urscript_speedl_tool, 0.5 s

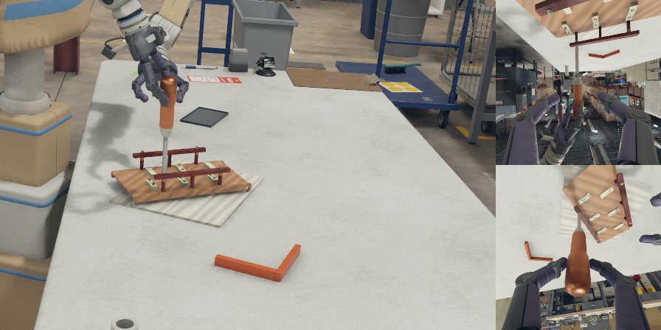R -123 484 1616, 46 89 4, 14 -11 98, 29, tips 0 -23 145, 0 22 145. L -144 534 1759, 19 31 -93, 98 -1 20, 60, tips 0 39 146, 0 -37 147. Base. Camera 739, 3 36 93, 100 -9 0

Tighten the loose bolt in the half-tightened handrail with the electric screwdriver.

speedl(in_tool([0.005, 0.032, 0.009, 0.16, 0.00, -0.08]), a=5) # right
rq_move(227) # right
set_thumb([0.000, 0.000, 0.000]) # right
set_index([0.000, 0.000, 0.000]) # right
speedl(in_tool([0.000, 0.000, -0.001, 0.00, 0.00, 0.00]), a=5) # left
rq_move(133) # left
set_thumb([0.000, 0.000, 0.000]) # left
set_index([0.000, 0.000, 0.000]) # left
set_base([0.000, 0.000, 0.000])
